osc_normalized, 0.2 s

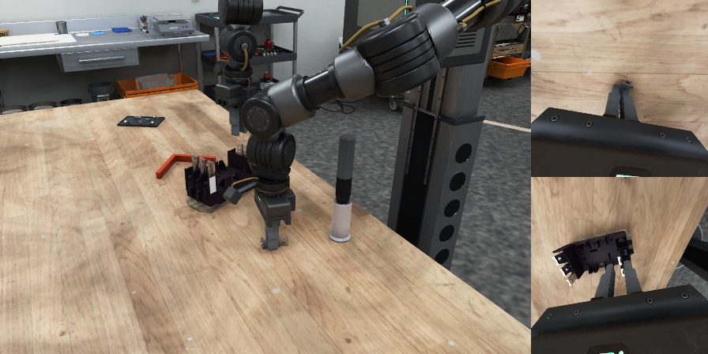R 506 -48 159, 1 -1 -100, -91 -41 0, 18. L 552 240 13, 0 0 -100, -18 -98 0, 4. Base. Camera 878 925 540, -37 -82 -44, -91 42 -1

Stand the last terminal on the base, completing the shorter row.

[0.000, 0.000, 0.000, 0.000, 0.000, 0.000, 0.68, 0.000, 0.000, 0.000, 0.000, 0.000, 0.000, 1.00, 0.000, 0.000, 0.000]
